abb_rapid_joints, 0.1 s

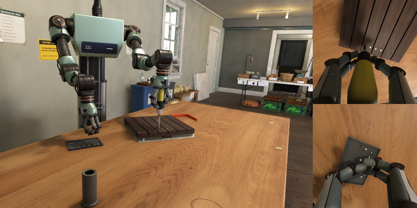R joints 31 -6 61 -2 -84 -23, 615 -167 804, 15 7 -99, 89 43 16, 0, tips 0 -4 129, 12 4 130, -12 2 130. L joints 51 -8 51 -5 -102 -77, 651 162 932, 0 -1 -100, -13 99 -1, 27, tips 0 22 146, 12 -22 147, -12 -22 147. Torso joints 761. Base. Camera 1579 -377 1168, -85 48 -21, 48 88 5
T_ROB_R: MoveAbsJ [31.3,-6.4,61.0,-2.1,-83.6,-23.0], vmax, fine, tool0;
T_ROB_R: g_MoveTo 0.0;
T_ROB_R: Set_thumb [0.0,-4.4,129.0];
T_ROB_R: Set_index [11.5,3.9,130.3];
T_ROB_R: Set_middle [-11.5,2.2,129.9];
T_ROB_L: MoveAbsJ [50.7,-7.9,51.1,-4.9,-101.9,-77.4], vmax, fine, tool0;
T_ROB_L: g_MoveTo 27.1;
T_ROB_L: Set_thumb [0.0,22.3,146.2];
T_ROB_L: Set_index [11.5,-21.7,147.5];
T_ROB_L: Set_middle [-11.5,-22.1,147.3];
Set_torso [760.6];
Set_base [0.0,0.0,0.0];

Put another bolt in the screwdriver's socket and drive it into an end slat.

T_ROB_R: MoveAbsJ [31.3,-6.4,61.0,-2.0,-83.5,-23.0], vmax, fine, tool0;
T_ROB_R: Set_thumb [0.0,0.7,125.0];
T_ROB_R: Set_index [11.5,-1.2,127.2];
T_ROB_R: Set_middle [-11.5,-0.3,127.9];
T_ROB_L: MoveAbsJ [50.8,-7.9,50.7,-4.9,-101.7,-77.3], vmax, fine, tool0;
T_ROB_L: g_MoveTo 12.0;
T_ROB_L: Set_thumb [0.0,16.3,144.2];
T_ROB_L: Set_index [11.5,-16.7,145.5];
T_ROB_L: Set_middle [-11.5,-18.1,145.3];
Set_base [0.0,-0.2,0.0];
